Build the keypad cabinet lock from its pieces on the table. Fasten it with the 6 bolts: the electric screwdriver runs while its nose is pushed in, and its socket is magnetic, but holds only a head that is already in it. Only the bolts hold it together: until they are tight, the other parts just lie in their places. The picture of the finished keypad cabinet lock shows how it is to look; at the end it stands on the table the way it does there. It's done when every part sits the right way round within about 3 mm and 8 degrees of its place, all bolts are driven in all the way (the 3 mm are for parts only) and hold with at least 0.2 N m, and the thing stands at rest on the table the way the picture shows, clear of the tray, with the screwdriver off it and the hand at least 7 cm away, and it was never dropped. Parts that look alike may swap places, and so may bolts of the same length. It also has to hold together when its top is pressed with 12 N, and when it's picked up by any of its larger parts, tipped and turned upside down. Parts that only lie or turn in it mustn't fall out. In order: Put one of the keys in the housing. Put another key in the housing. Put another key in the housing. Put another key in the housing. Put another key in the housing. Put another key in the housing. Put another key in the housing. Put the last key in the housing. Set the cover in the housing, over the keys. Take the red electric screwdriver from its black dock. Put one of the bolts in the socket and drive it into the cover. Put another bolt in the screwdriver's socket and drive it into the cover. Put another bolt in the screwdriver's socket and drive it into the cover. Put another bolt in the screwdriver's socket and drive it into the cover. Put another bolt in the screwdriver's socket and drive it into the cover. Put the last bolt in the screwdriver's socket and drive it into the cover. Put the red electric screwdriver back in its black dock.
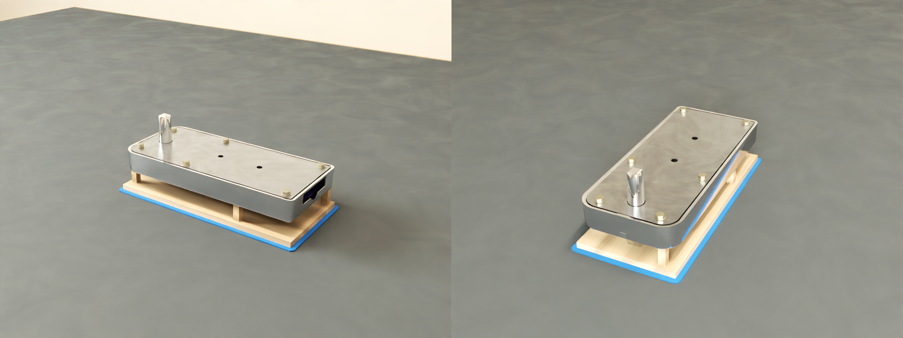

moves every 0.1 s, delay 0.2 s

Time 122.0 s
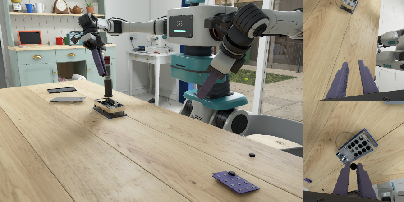C515 R449556549528588462529530591017e449501645 L543554452474581552551466579027e618500467

R506524486512497510500 L538530472484505497500
R506524486512497511500 L535534474483506497500e518493512
R506523487512497511500 L531535477484505498500
R505524488512497510500 L524536481485504498500
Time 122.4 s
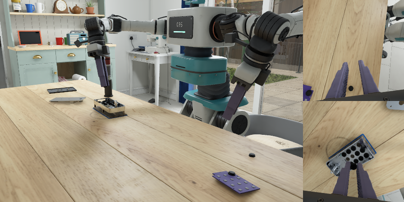C515 R451567543515597481520516597017e451498628 L561567439481593532556484581027e626496472

R504524491510497508500 L518534487488504497500
R502520496507498506500 L509526492492502498500
R500513500503499503500 L503517497495501499500
R500506501 L500507500
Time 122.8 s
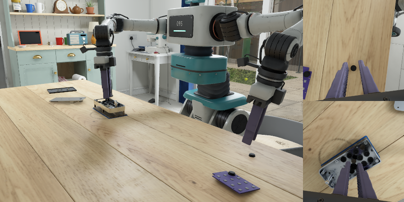C515 R453578539502600498515501599017e455499614 L570583432486598514562498579027e629494475

L500501500
R500500500500500500500
hold
hold
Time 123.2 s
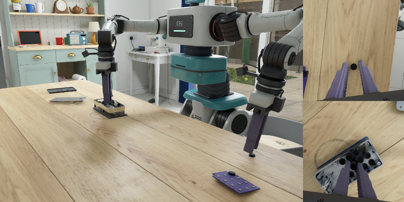C515 R453580539500600500514500599017e455500613 L571586432487599511562500578027e629494475

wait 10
L500501500
R500504500 L499505500
R499508500 L499509500
R499508500 L499509500
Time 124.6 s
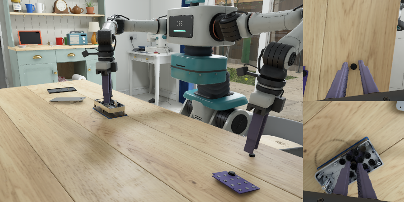C515 R453581539500600500514500599017e455500613 L571586432487599511562500579027e629494474

R500506500 L500507500
R500504500 L500504500
hold
hold
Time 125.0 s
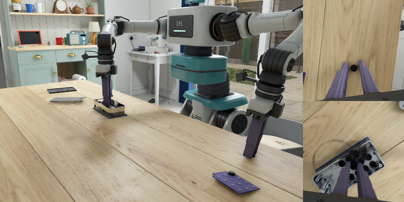C515 R453584539500600500514500599017e455502613 L570589432487599511562500579026e628495474

L500501500500500500492
hold
hold
hold
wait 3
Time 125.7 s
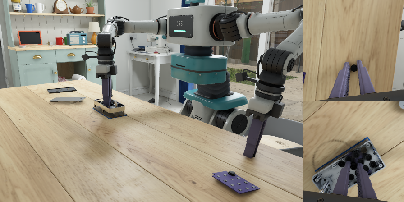C515 R453584539500600500514500599017e455502613 L570589432487599510562500579019e628495474

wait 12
R500500500500500500515 L500501501500500500494
R500500500500500500505
hold
L500501501501500500504
L500501500501500500504
hold
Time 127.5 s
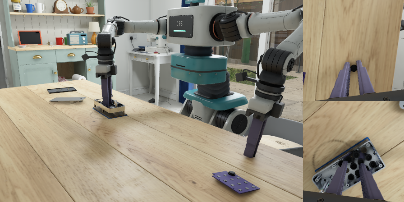C515 R453584539500600500514500599022e455502613 L570589432487599510562500579017e628495474

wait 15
R500499500 L500499500
R500491500 L499490502502500501500
R500480499498500499503 L496477504505499502500
R502476498494501496500 L490465510510498503500
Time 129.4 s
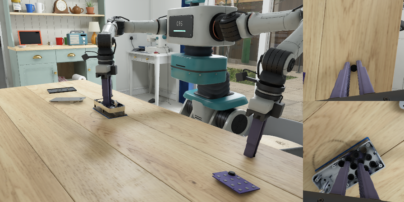C515 R453582539500600500514500599022e455501613 L570588432486598512562499579017e628494474

R504476498489501493500 L484459516514497504500
R505476497486501492500 L477459523515497504500e494507495
R505476497486502491500 L473461527516498504500
R506477498487501491500 L470464530516498505500
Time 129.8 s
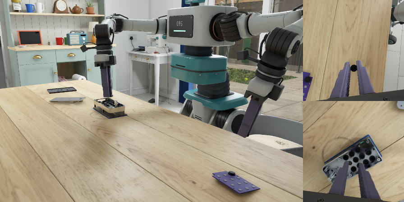C515 R454571538508598485516514598025e452499623 L563571439480594529559488580017e627495473

R507477498486501491500 L468466531517497505500
R509476498486502491500 L467468532517497505500
R509476498486502491500 L466470533516497505500
R510476498486501491500 L466472534516497505500
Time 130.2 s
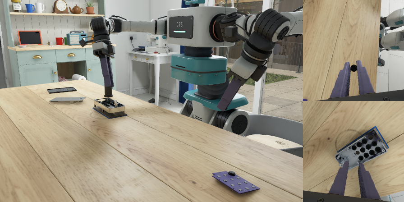C515 R457560537521591464522531592025e449501636 L549555452472582550557473577017e623498470

R510476499486501491500e500506525 L465472533516497505500
R510476499487501491500 L465473533516497505500e489505494
R510476498486501491500 L465474533516497505500
R510477498486501491500 L466475534516497505500
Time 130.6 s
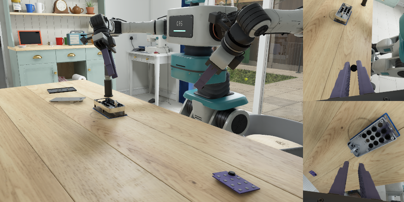C515 R462549537531578446529547584025e449504647 L534543467464566566556459572017e618499467

R510475498486501492500 L465476535516497506500
R512476498486501492500e504509519 L465478535516497505500
R512476498486501491500 L465478534516497505500
R512476498486501491500 L465479534516497505500
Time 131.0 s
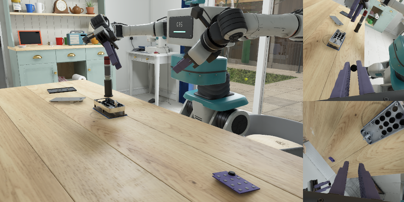C515 R466538536539560430537559572025e451510656 L518532482457545578557447563017e613502465

R513476497487501491500 L465480534516496505500
R513476496486502491500 L465480535516496505500
R514476495486502491500 L466481536516497505500
R514477494486501491500 L466483537516497505500
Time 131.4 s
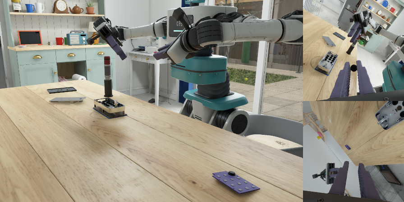C515 R472527535544538419547567557025e453516662 L502522497450522584559437551017e607505462

R514478492486501491500 L466484537516496505500e481508495
R514481489486501492500 L470486535514496505500
R513484486486501492500 L475489532512497504500
R511489485489501493500 L482494526509498503500
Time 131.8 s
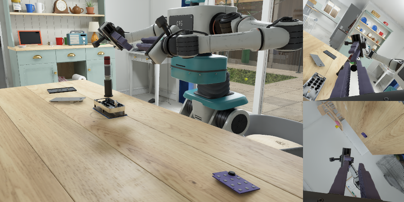C515 R478518531545515412557571541025e455524663 L488515514446498584562431538017e599509460

R508494486492501495500 L489498519506498502500
R505497492 L495500510
hold
R500500500 L500500500
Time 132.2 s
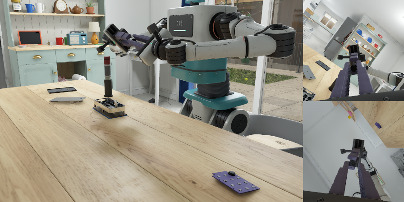C515 R482514526545500411563570532025e457532659 L482513522444488582563429532017e594513459

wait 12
R501500499
R502501496
R503501493
R503501492
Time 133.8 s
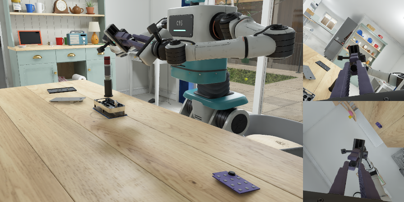C515 R482514525545500411563570532025e457532658 L482513522444488582563429533017e594513459

R503501493
hold
hold
R500500500499500500488
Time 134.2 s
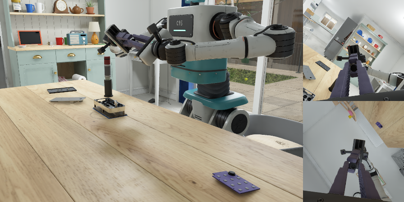C515 R483515522545500411563570532025e456532655 L482513522444488582563429533017e594513459

hold
hold
hold
hold
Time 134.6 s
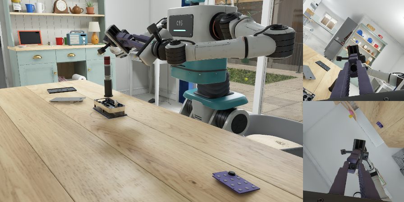C515 R483515522545500411563571532017e457533655 L482513522444488582563429533017e594513459

hold
R500500500501500500494
hold
hold
hold
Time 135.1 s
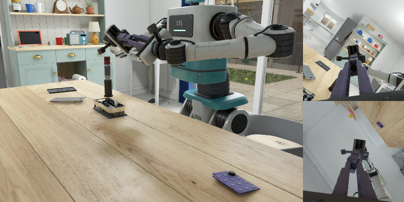C515 R483515522545500411563570532017e457533655 L482513522444488582563429532017e594513459

R500501499500500500500
hold
R500500500
R500500500
hold
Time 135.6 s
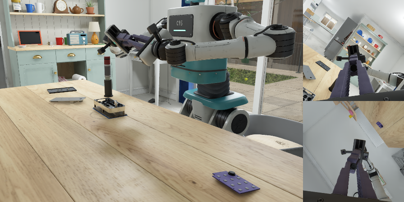C515 R483515522545500411563570532017e457533655 L482513522444488582563429533017e594513459

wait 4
L500500500500500500515
L500500500500500500509
hold
hold
hold
R497501506502500501500 L505502492499499499500
R493503513504499503500 L512505481497498497500
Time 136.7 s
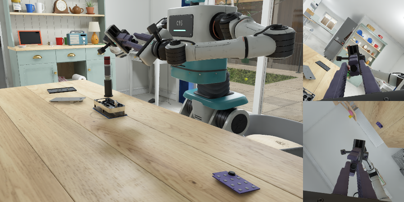C515 R483515522545500411563570532017e457533655 L482513522444488582563429532028e594513459

R491507515507497506500 L518509470494497493500
R489512514510497509500 L520512462492495489540
R489516511512497510500 L521515458491494488540
R489519508512497509500 L522515457490494488540
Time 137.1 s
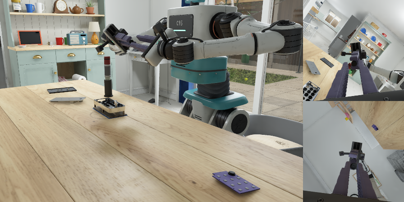C515 R480517527547510412558572539017e455526660 L488516512440498580556427540026e604507461

R489521506512496509500 L522516455490494488540
R489521505512496509500e493480493 L522518455490494488540e518494508
R490521503512497510500 L522519455490494487540
R490522502512497510500 L522518455490494487540
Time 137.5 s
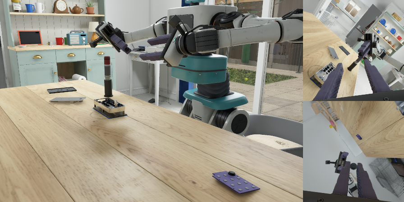C515 R475526531548532419545571555017e452518658 L498523493435521573537425555066e615501465

R490522502512497509500 L522519455490494488540
R491522502512497509500 L522520455491494488519
R491522502512497510500 L522520455491494487500
R491522501511497510500 L522520454490494487500
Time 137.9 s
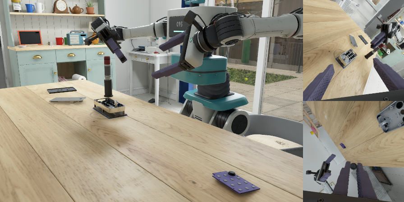C515 R471536532546553429532565569017e450512652 L508532473434544562517429568108e618499467

R491523501511497510500 L521520454489494488500
R491523501512497510500 L522521454490494488500
R491522501512497509500 L522522455490494487500
R491521501512497509500 L522522456490494487500
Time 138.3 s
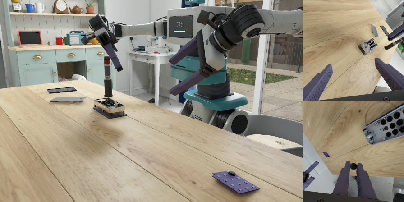C515 R467546533540571442519556581017e449507644 L518540452439564547497439579108e617499467

R492521501511497510500 L522523456490494488500
R492521501511497510500 L522523455490494488500
R492522501512497509500 L522524456490494487500
R492521500512497509500 L522525457490494487500
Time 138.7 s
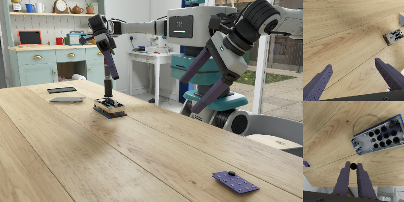C515 R463556533531585457507543590017e450503635 L529551432450580532479453585108e613501465

R493521501511497510500 L522527457489494487500
R493521501511497510500 L521529458489494488500e487504495
R494521502512497510500 L520531460489494488500
R495521502512497510500 L520533461489494487500
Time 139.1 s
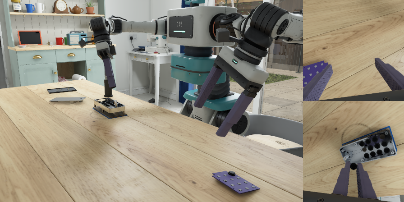C515 R460565533520595475498526596017e452500624 L539562413464592515463471588108e607504462

R495521502511497510500 L517534467490494488500
R495520502511497509500 L512534475491495490500
R496517502508497507500 L507529485493497492500e493503498
R498515501505498504500 L503523494496498495500
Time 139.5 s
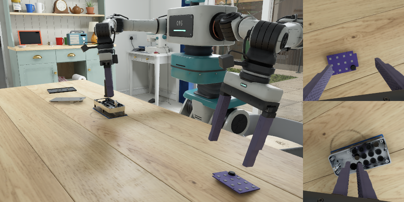C515 R457575534506600493490508599017e456499612 L548577398481598499452491587108e601508460

R499510501 L500512498497499498500
L500505500
hold
hold
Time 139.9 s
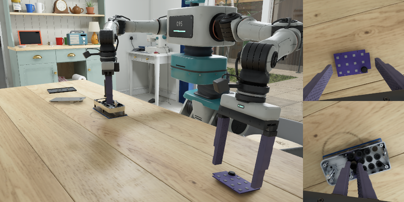C515 R456580535501600500488500599017e457501609 L549585395488599493449500586108e600509460

hold
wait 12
R500502500 L500502499
R499506500 L499504498
R499509500 L499506499
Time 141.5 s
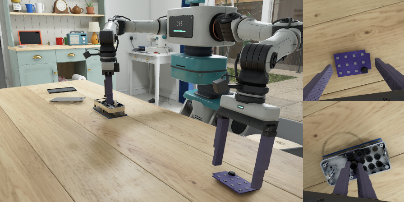C515 R456580535501600500488501599017e457501609 L549585395488599493449500586108e600509460

R499508500500500501500 L499508500
R499505500 L499507500
L500506500
L500504500
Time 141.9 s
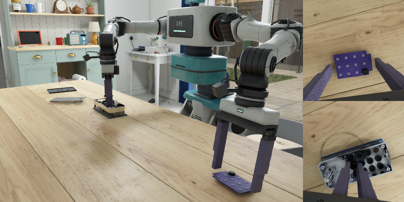C515 R456583535500600500488500599017e457502609 L549588394488599493449500586108e599510460

hold
hold
hold
hold
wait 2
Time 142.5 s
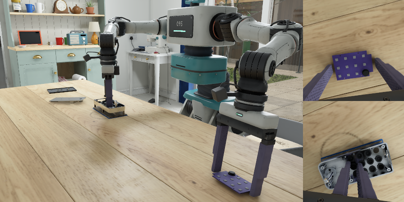C515 R456583535500600499488501599017e457502609 L549589394488599493449500586108e599510460

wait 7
R500502500501500499500
R500503500502500499515 L500500500500500500479
R500503500501500499505
hold
hold
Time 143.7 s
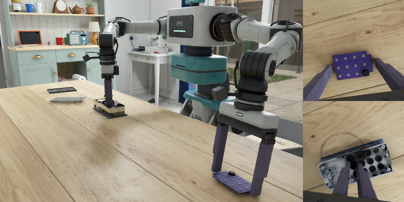C515 R456583535501600501488499599017e458503608 L549589395488599493449500586108e599510460

R501502500
hold
hold
L500501500500500500490
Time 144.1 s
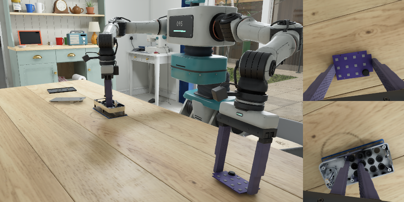C515 R456583534501600500488500599022e457503608 L549589394488599493449500586094e599510460

hold
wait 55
R500497502 L499494500500501501500
R500486502501501499500 L497482502500503503500
R501478501501505495491 L493470507500506507500
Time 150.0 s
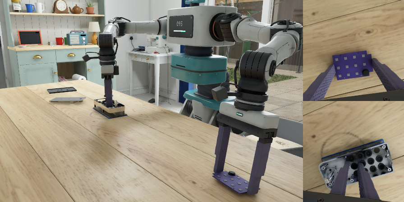C515 R456583534501600500488500599022e457503608 L549589395488599493449500586094e599510460

R503479501501509490500 L488464514501510510500
R504483502500511487500 L482464521501512512500
R503484503500512487500 L478466527500512513500
R502484504501513487500 L476469530500512513500
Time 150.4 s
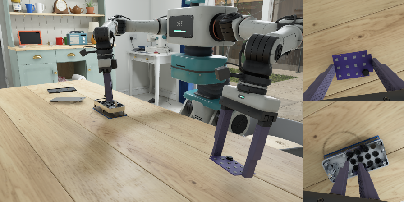C515 R457575535512599501497500600018e457501609 L544575399475597495460494591094e608505462

R503484504501513486500 L475472532501513513500
R503484503500512486500 L473474534501513513500
R502484504500512487500 L473475536501512513500
R502484505500512487500 L473476536501512513500
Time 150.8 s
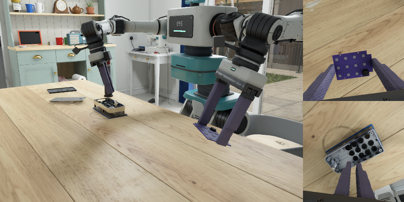C515 R458568537532595497517497599013e456502611 L534562412457590501480489597094e616500466

R502484505500512486500 L473478536500513513500
R502484505501513486500 L473479537500513513500
R501484505501513486500 L473480538501512513500
R501484505500512486500 L473481538501512513500
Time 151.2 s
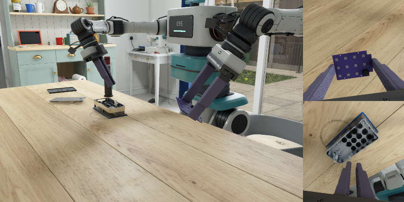C515 R459560539550586490534491594013e454503615 L521551429441580510501488599094e620498468

R501484506500512487500 L472481538500512512500
R501484506501512487500 L472482539500513512500
R500483505501512486500 L472482539500513513500
R500483505500512486500e496503518 L473484538501512513500
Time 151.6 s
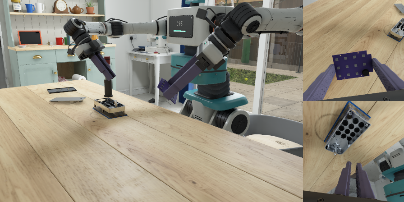C515 R459553541564574480549482586013e452506621 L509543445430568522521490597094e620498468

R500484506500512486500 L474484539501512513500e492507496
R499484505500513486500 L475485540500512513500
R499484505500513486500 L475485540500513513500
R499483505500512487500 L474484540500513513500
